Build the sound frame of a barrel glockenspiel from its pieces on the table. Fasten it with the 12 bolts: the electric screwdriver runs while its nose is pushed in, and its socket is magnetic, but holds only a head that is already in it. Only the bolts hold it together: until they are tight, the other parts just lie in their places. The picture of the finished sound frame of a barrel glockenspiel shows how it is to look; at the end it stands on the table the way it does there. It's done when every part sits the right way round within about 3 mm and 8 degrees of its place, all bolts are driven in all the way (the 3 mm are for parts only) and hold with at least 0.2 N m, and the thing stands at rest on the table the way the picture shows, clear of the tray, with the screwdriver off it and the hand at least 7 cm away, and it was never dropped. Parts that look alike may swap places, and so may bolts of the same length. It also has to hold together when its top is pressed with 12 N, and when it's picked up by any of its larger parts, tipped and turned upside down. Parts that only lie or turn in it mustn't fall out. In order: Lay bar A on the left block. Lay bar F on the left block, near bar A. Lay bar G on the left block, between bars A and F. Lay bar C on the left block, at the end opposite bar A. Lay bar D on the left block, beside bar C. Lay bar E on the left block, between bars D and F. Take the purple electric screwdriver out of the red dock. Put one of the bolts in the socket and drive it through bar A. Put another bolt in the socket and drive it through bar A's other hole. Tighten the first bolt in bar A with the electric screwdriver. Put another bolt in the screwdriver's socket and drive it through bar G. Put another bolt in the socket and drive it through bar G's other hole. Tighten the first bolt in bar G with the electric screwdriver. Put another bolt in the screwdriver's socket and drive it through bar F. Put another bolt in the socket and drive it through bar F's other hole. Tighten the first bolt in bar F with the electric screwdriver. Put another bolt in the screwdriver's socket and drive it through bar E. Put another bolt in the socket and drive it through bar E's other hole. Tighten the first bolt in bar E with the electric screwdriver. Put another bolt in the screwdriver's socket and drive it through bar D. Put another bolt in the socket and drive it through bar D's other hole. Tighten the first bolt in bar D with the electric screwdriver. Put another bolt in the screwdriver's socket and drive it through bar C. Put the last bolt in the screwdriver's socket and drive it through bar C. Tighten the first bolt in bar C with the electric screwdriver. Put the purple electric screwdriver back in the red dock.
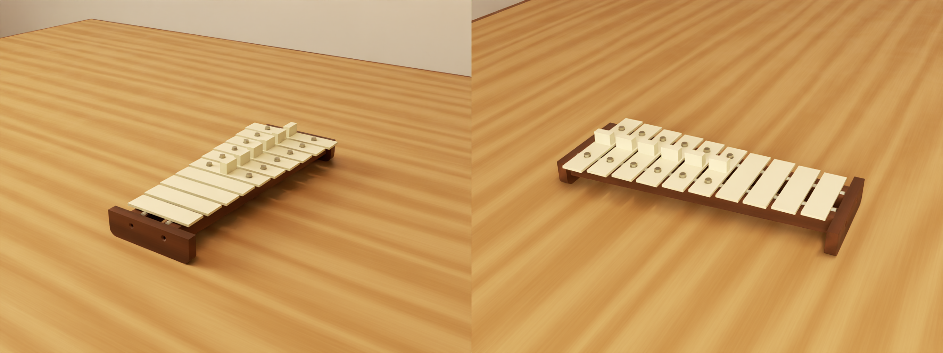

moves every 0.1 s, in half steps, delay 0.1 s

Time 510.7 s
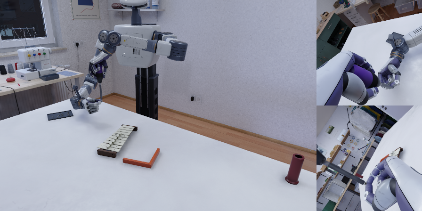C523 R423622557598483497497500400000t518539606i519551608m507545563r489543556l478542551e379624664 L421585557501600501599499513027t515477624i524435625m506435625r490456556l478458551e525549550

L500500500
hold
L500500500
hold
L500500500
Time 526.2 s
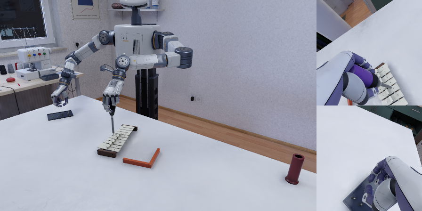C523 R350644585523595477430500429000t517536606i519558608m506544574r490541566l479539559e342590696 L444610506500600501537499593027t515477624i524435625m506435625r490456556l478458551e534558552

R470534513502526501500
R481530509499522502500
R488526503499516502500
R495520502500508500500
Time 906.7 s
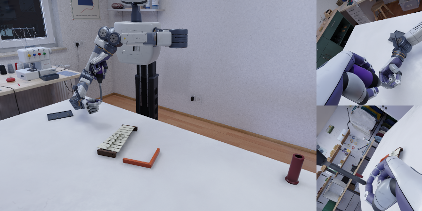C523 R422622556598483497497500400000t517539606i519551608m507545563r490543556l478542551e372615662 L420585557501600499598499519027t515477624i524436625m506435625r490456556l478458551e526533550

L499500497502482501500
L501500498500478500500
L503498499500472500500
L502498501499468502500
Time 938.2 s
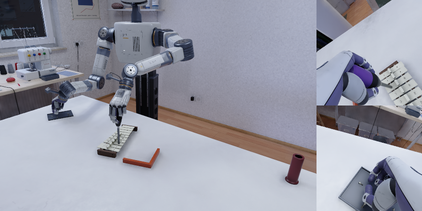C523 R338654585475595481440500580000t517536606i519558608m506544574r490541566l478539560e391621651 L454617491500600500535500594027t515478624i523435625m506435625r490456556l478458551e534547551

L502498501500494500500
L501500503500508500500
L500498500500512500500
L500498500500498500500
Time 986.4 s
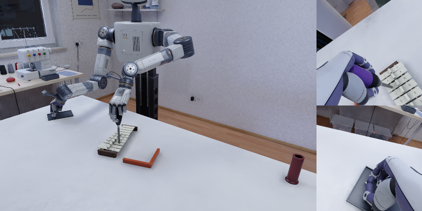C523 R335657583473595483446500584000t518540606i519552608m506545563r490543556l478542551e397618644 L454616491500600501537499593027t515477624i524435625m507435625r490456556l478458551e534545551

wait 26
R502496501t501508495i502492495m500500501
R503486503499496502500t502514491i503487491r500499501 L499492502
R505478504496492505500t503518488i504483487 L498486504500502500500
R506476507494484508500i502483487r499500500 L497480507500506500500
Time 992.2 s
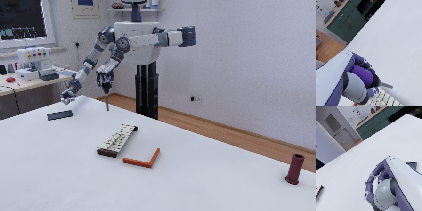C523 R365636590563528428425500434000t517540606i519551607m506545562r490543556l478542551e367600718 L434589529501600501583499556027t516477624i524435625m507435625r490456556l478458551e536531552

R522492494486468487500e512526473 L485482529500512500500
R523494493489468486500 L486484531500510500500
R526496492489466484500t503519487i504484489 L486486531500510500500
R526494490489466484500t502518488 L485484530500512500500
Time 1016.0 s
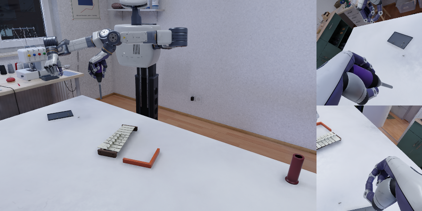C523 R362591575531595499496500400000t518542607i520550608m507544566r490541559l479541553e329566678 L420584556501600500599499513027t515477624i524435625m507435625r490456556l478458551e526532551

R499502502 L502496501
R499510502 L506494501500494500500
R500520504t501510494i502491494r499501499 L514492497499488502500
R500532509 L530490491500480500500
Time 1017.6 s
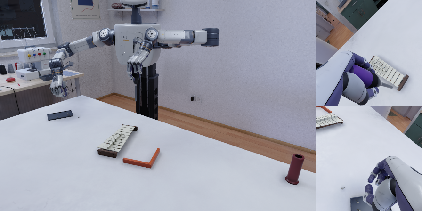C523 R361627583531595499496500400000t517537606i519557608m507545572r490540566l478539559e332571688 L477581539501600500568500574027t515477624i524435625m507435625r490456556l478458551e575535573

R498554510 L596498470
R498546510 L585502476
R498540510m499499501 L572506479
R497532507 L556508483
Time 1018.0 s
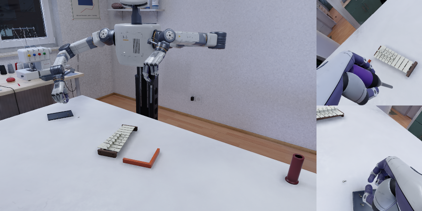C523 R360638585531595499497500400000t517536606i519557608m507544573r490540566l478539559e333574689 L496581534501600500567499574027t515477624i524435625m507435625r490456556l478458551e586540586

R498526504 L541508487t503465487
R499516502 L526508492
R499510502 L516508494
R499506502 L508506497
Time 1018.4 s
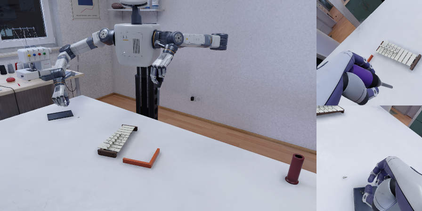C523 R360642586531595499497500400000t517536606i519557608m506543574r490540566l478539559e334575689 L502584531501600500567499574027t515477624i524435625m507435625r490456556l478458551e589542591

L504502500
hold
hold
hold
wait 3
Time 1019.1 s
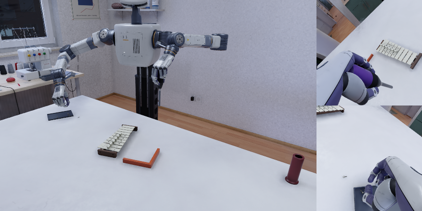C523 R360642586531595499496500400000t517536606i519557608m506543574r490540566l478539559e334575689 L503584531501600500567499574027t515477624i524435625m507435625r490456556l478458551e590542591

hold
hold
hold
hold
hold
hold
hold
hold
hold
hold
hold
hold
hold
hold
Li497515495
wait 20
Lt502465487
hold
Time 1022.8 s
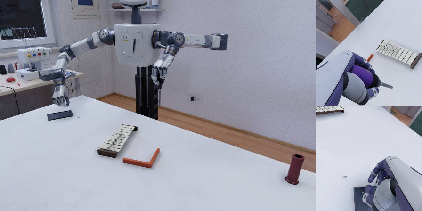C523 R360642586531595499496500400000t517536606i519557608m506543574r490540566l478539559e334575689 L503584531501600500567499574027t515477624i524435625m507435625r490456556l478458551e590542591

hold
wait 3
R502492501500496500500
R505484498500492500500i500501500
R512484492500484500500 Lt503465487
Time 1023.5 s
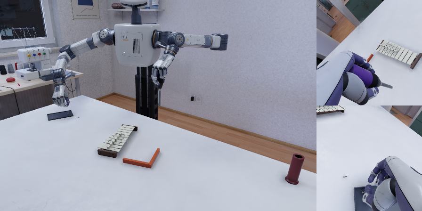C523 R360641586531595500498500400000t517536606i519557608m506543574r490540566l478539559e333575689 L503584531501600500567499574027t515477624i524435625m507435625r490456556l478458551e590542591

R519494487500476500500
R526508481500470500500
R531518479501466498500 Lm499514494
R533530480501466498500
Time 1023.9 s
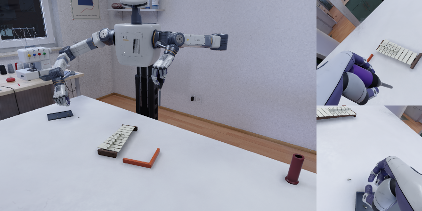C523 R365641583531595505517500401000t517536606i519558608m506543574r490540566l478539559e335580682 L503584531501600500567499574027t515477624i524435625m507435625r490456556l478458551e590542591

R534536478500466500500
R530538482500470500500
R524536484500474500500
R517534490500478500500
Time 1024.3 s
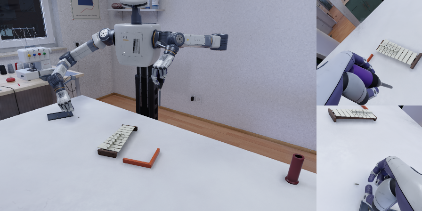C523 R371649579529595513540500408000t517536606i519558608m506543574r490540566l478539559e339588672 L503584531501600500567499574027t515477624i524435625m506435625r490456556l478458551e590542591

R511526494499484502500
R506520496499490502500
R503514497500494500500
R500510500
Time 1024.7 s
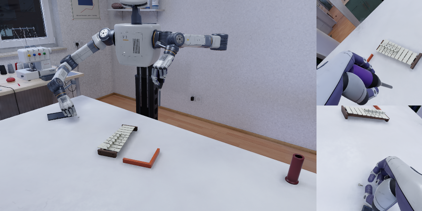C523 R374654578527595516550501413000t517536606i519558608m506543574r490540566l478539559e341591668 L503584531501600500567499574027t515477624i524435625m506435625r490456556l478458551e590542591

hold
R499502502
hold
hold
hold
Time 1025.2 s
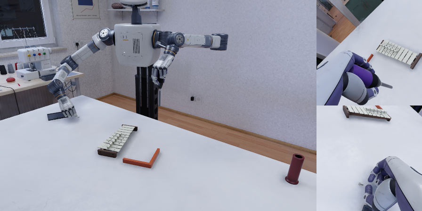C523 R374655578527595517550501414000t517536606i519558608m506543574r490540566l478539559e341592668 L503584531501600500567499574027t515477624i524435625m506435625r490456556l478458551e590542591

hold
hold
hold
hold
Lt502465487
hold
hold
hold
Li498515495
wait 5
Lt503465487
hold
hold
hold
R502500501t500499500
R504502502
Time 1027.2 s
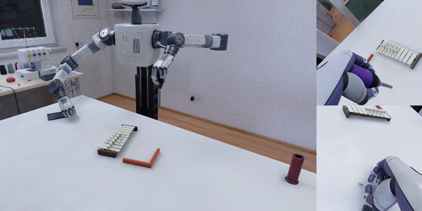C523 R374655578527595516550501413000t517536606i519558608m506543574r490540566l478539559e341592668 L503584531501600500567499574027t515477624i524435625m506435625r490456556l478458551e590542591

R508504506
R512508507498504499500
R510510507t500499500i499501500
R507512505500504500500
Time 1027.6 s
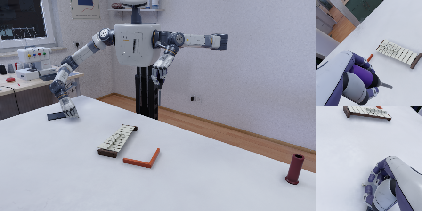C523 R376656579528595515549500413000t517535606i519558608m506543574r490540566l478539559e342592670 L503584531501600500567499574027t515477624i524435625m506435625r490456556l478458551e590542591

R505512502
R504512502i500501500
R502508501
R499506502
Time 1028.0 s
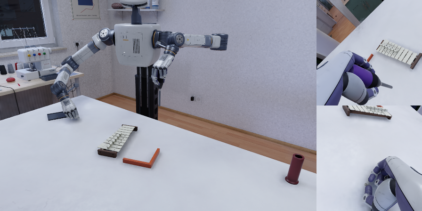C523 R377659579528595515548500412002t517535606i518559608m506543574r490540566l478539559e342593670 L503584531501600500567499574027t515477624i524435625m506435625r490456556l478458551e590542591

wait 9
R500502500
hold
R502504501
hold
hold
Rt500501500i500499500
Rt500504500i500495500
hold
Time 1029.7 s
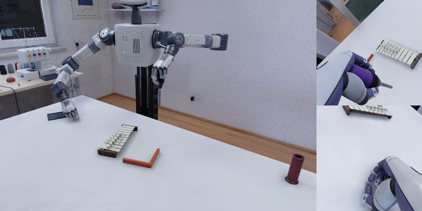C523 R377659579528595515548500412001t517535606i518559608m506543574r490540566l478539559e343593670 L503584531501600500567499574027t515477624i524435625m506435625r490456556l478458551e590542591

R499502502i500495500
Rt500502500i501495500
hold
Rt500498500i500499500
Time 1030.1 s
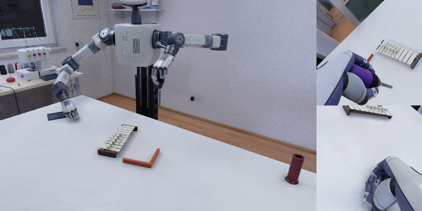C523 R377659579528595515548500412000t518539606i519553608m506543574r490540566l478539559e343593670 L503584531501600500567499574027t515477624i524435625m506435625r490456556l478458551e590542591

Rt500501499i500498499m500500499r500500499l501500499
Ri500498499m501500497r500500497l501500497e511516505
hold
Rm500500497r500500497
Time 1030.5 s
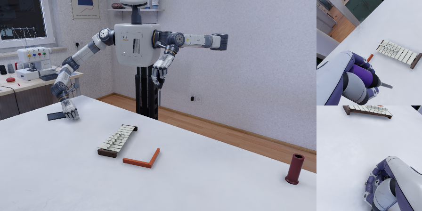C523 R376659579528595515548500412000t518539605i519552607m506543572r490540564l479539558e344595671 L503584531501600500567499574027t515477624i524435625m506435625r490456556l478458551e590542591

Rm500500498r500501498l500501498
R500498500m500501498
R500496500r500501499
R500494500
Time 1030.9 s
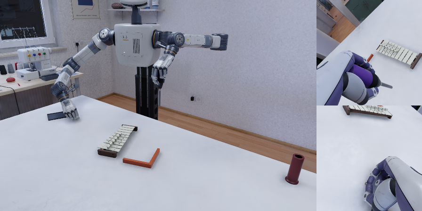C523 R376659579528595515548500412000t518539606i519552607m507544569r490541561l479540555e344595671 L503584531501600500567499574027t515477624i524435625m506435625r490456556l478458551e590542591

R502494501m500500499
hold
R500498500
hold
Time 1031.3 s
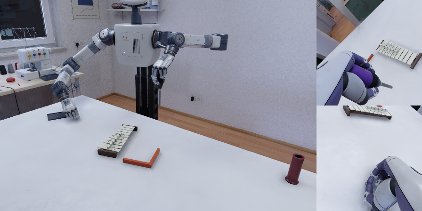C523 R377658579528595515548500412000t518539606i519552607m507544568r490541561l479540555e343595671 L503584531501600500567499574027t515477624i524435625m506435625r490456556l478458551e590542591

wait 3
Rt500502500i500497499
Rt501505498i501495497m500500499r499500498l500500499
Rm500500497r499500497l500500498
Rt501506497i501494496
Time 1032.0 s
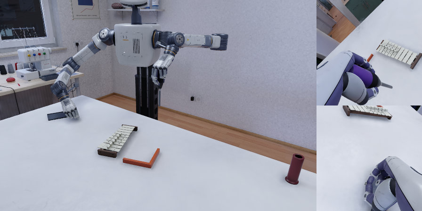C523 R377658579528595515548500412000t518539606i519551608m507544567r490541560l479540554e343595671 L503584531501600500567499574027t515477624i524435625m506435625r490456556l478458551e590542591

Rm500500497r500501497l500501498
Rm500501498l500501498
Rm500501498r500501498 Lt504465487
Rr500501498
hold
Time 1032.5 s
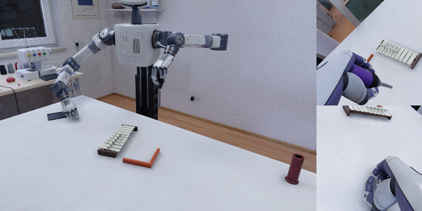C523 R377658579528595515548500412000t518539606i519551608m507545564r490542557l478541552e343595671 L503584531501600500567499574027t515477624i524435625m506435625r490456556l478458551e590542591

Rl500500499 Lt503465487
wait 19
Rt500506497
hold
hold
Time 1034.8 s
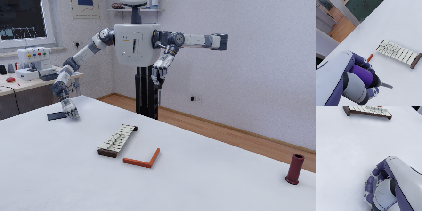C523 R377658579528595515548500412000t518539606i519551608m507545563r490543556l478541551e343595671 L503584531501600500567499574027t515477624i524435625m506435625r490456556l478458551e590542591

hold
R500486500t502512493i503489492m500500501r500500501l501500501 L492496503500502500500
R501472498502502496500t503518488i504483487 L482496507500506500500
R502462495505504489500 L468494512498510499500
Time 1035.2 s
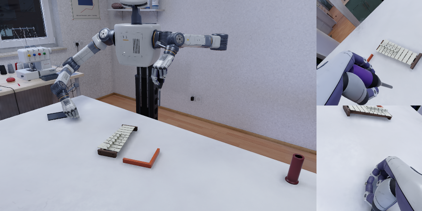C523 R377656579528595515548500412000t518539606i519551608m507545564r490543556l478541551e343594671 L502584532501600500568499573027t515477624i524435625m506435625r490456556l478458551e589542590

R507460490509508480500m500500499 L456492516498514499500
R512458488513512475500t503518488r500501499l500500499 L444490517500516500500
R516458483515512471500 L435492519502518501500
R520462480514512469500 L434492521500516500500
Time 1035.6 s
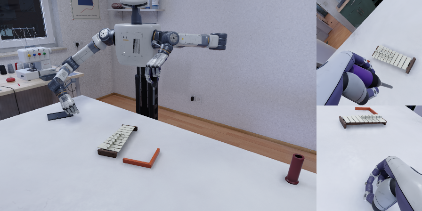C523 R379647577543588520541500409000t518539606i519551608m507545563r490543556l478541551e343594668 L491583535501600500575499566027t515477624i524435625m506435625r490456556l478458551e584540583

R522464479512512468500 L434490521500516500500
R523468482512512468500 L433488523500514500500e459482458
R526472481512512468500e512512483 L431488522499514502500
R527476479510514467500 L429488521499514502500
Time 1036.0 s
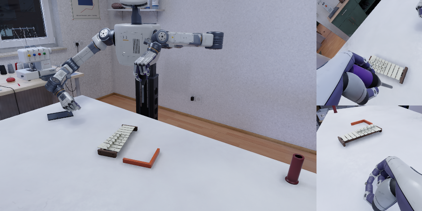C523 R385639573565573523533500406000t518539606i519551608m507545563r490543556l478541551e345597664 L477581539501600500582499557027t515477624i524435625m506435625r490456556l478458551e575537573

R529478480508514466500 L430488520500514500500
R532482481510512467500 L434492521500514500500
R533478480507512468500 L434492521500514500500
R534480478507514468500 L434494521500514500500
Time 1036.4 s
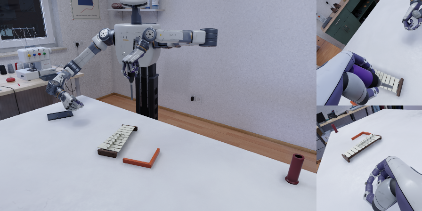C523 R392634568582553521524500403000t518539606i519551608m507545563r490543556l478541551e349600662 L462580543501600499588499548027t515477624i524435625m506435625r490456556l478458551e564533564

R537484479506514466500 L432494520500514500500
R539484480504512465500 L432494520499514502500
R540484478504512467500 L431492522501514503500
R542484479504514467500 L434492521502514501500
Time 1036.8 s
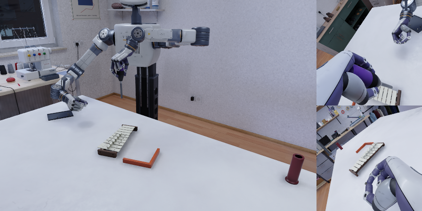C523 R401629563594530514515500401000t518539606i519551608m507545563r490543556l478541551e356607661 L447579548501600499593499538027t515477624i524435625m506435625r490456556l478458551e550532557

R543486482504514467500 L436492522500514500500
R546488485504512467500 L436492522497516501500t502465487
R548488486502512466500e542530503 L434490521499516502500e437488483
R545490487500512470500 L439492519500516500500
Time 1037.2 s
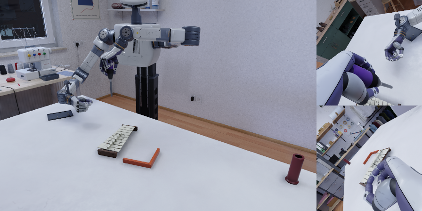C523 R411625559600505505505500400000t518539606i519551608m507545563r490543556l478541551e365614662 L433578552501600499596499527027t515477624i524435625m506435625r490456556l478458551e537531553

R542494490500510474500 L447496516500516500500
R536494494501508478500 L459498513499514502500t503465487
R528494497499506482500 L472500509499510502500
R522496499500506489500 L484500506500508500500
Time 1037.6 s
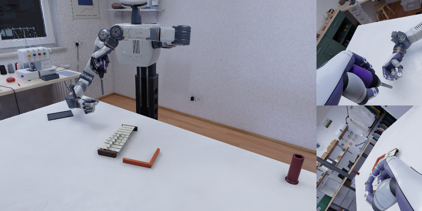C523 R419623557599487498498500400000t518539606i519551608m507545563r490543556l478541551e373619663 L422577555501600499599499516027t515477624i524435625m506435625r490456556l478458551e528531551

R518496499500504496500 L491500505500506500500
R513498501 L495500502
R506498501
hold
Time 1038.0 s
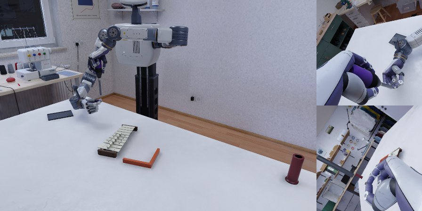C523 R422622557599483496496500400000t518539606i519551608m507545563r490543556l478541551e375620663 L420578556501600499599499513027t515477624i524435625m506435625r490456556l478458551e526531551

hold
hold
hold
hold
hold
hold
hold
L499498502
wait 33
Li497516495
hold
hold
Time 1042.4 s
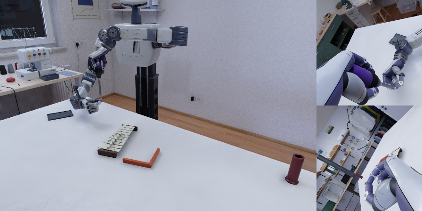C523 R422622557599483496496500400000t518539606i519551608m507545563r490543556l478541551e375620663 L420578556501600499599499513027t515477624i524435625m506435625r490456556l478458551e526531551

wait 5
L501502503
L503510503
L503520503
L503524503
